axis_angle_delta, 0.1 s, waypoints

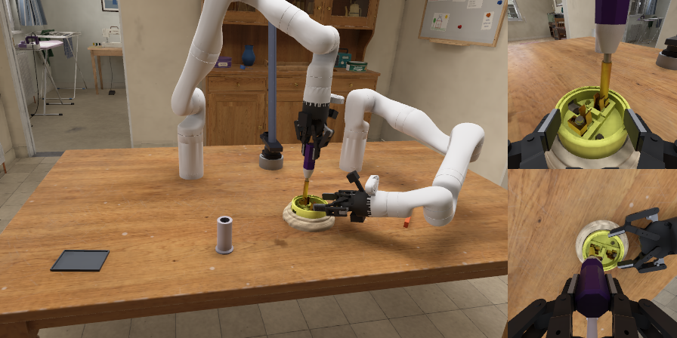R 399 11 217, 0 0 -100, 87 50 0, 32. L 455 45 69, -62 -74 -24, -77 64 0, 76. Camera 1357 -371 578, -90 20 -39, 20 98 4

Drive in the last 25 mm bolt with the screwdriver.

right position: 0.4 0.2 4.5; rotation: -0.10 0.85 -0.51 0.3; gripper: 2.2
left position: -0.1 0.0 -0.7; rotation: 0.96 -0.29 0.01 0.7; gripper: 7.6
